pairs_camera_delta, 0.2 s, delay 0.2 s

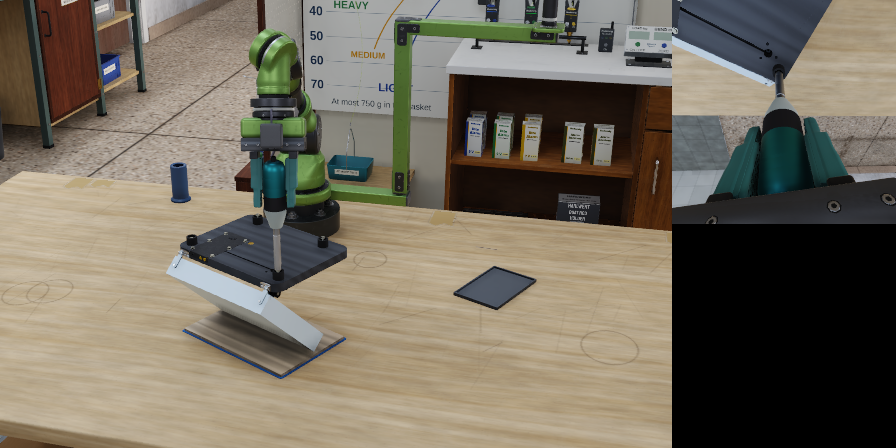R -93 -38 1422, 0 99 11, 100 0 -3, 39. Camera 840, -1 -92 -40

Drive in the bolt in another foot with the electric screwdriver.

position x=-1 y=-5 z=-2 rotation rx=+0.5 ry=-0.1 rz=+0.1 grip=-10
